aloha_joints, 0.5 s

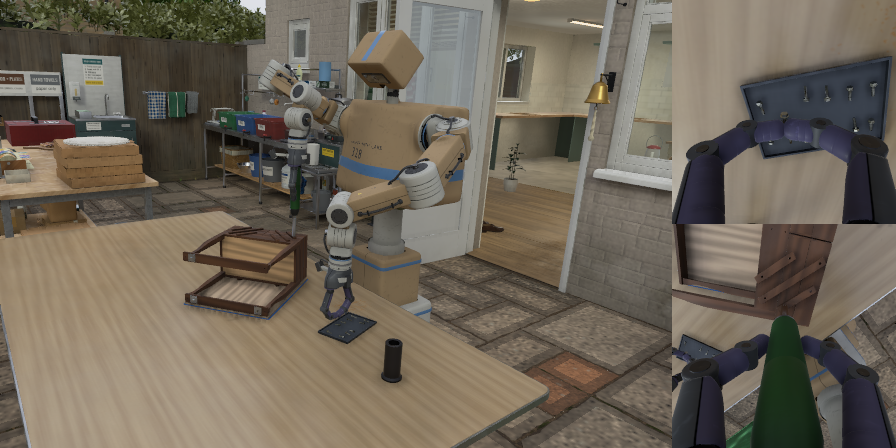R joints 121 5 -104 109 -70 23 -32, 326 -76 296, 4 0 -100, -69 -72 -3, 23, tips 0 -19 145, 0 20 146. L joints 72 32 -99 82 -68 -11 149, 396 263 40, 0 -4 -100, -98 -20 0, 0, tips 0 7 130, 0 -6 130. Torso joints 552. Base. Camera 1124 1257 654, -56 -78 -28, -82 57 4
[1.264, 0.565, -1.722, 1.427, -1.178, -0.199, 2.603, 0.00, 0.000, 0.007, 0.130, 0.000, -0.006, 0.130, 2.111, 0.092, -1.810, 1.903, -1.222, 0.395, -0.553, 0.18, 0.000, -0.019, 0.145, 0.000, 0.020, 0.146, 0.552, 0.000, 0.000, 0.000]

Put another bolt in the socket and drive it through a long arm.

[1.252, 0.673, -1.674, 1.538, -1.099, -0.123, 2.485, 0.00, 0.000, -0.004, 0.122, 0.000, 0.011, 0.118, 2.152, 0.132, -1.772, 1.979, -1.223, 0.388, -0.564, 0.06, 0.000, 0.008, 0.132, 0.000, -0.021, 0.123, 0.552, 0.000, 0.000, 0.000]
